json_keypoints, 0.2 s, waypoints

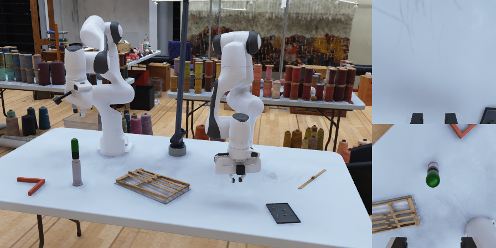R 465 -342 343, 0 0 -100, -60 -80 0, 56. L 452 370 92, 0 0 -100, -38 92 0, 22. Camera 1976 465 808, -93 -20 -30, -21 98 2
{"right": {"points": [465.7, -342.3, 462.6, 487.9, -312.2, 342.5, 442.6, -372.6, 342.7]}, "left": {"points": [451.3, 369.8, 212.3, 443.7, 389.1, 92.2, 459.9, 349.9, 92.4]}}

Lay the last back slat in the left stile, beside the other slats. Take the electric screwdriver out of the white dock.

{"right": {"points": [483.1, -353.8, 417.9, 509.7, -326.8, 298.0, 457.5, -381.4, 297.9]}, "left": {"points": [432.9, 418.8, 212.6, 426.9, 439.7, 92.7, 438.7, 398.9, 92.5]}}
